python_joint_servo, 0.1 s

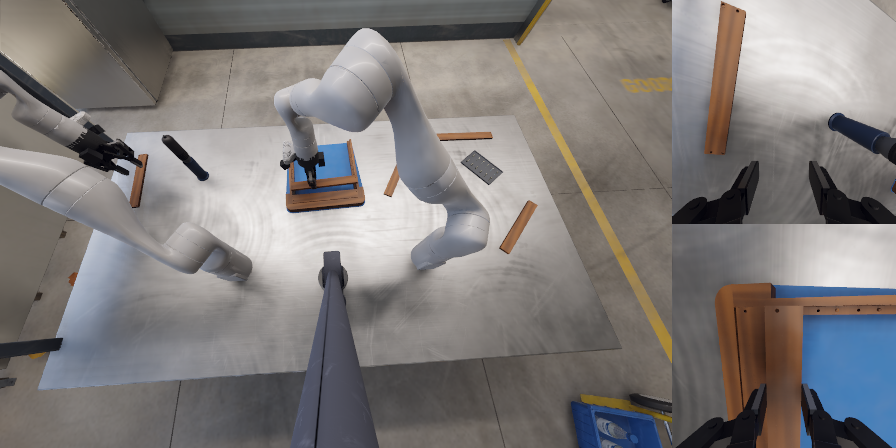R joints 66 46 28 89 -27 60 64, 359 55 74, -14 -5 -99, 99 4 -14, 34. L joints -57 43 -12 76 -1 74 29, 404 683 152, -3 -26 -96, 33 -92 24, 52. Camera -104 -3 800, 36 -2 -93, -6 -100 0
right.servo_j([1.152, 0.805, 0.491, 1.547, -0.468, 1.049, 1.120])
right.gripper.move(0.034)
left.servo_j([-0.997, 0.749, -0.203, 1.321, -0.013, 1.298, 0.512])
left.gripper.move(0.052)

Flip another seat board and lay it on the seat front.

right.servo_j([1.152, 0.805, 0.491, 1.546, -0.467, 1.051, 1.119])
right.gripper.move(0.023)
left.servo_j([-0.963, 0.810, -0.188, 1.281, 0.064, 1.187, 0.576])
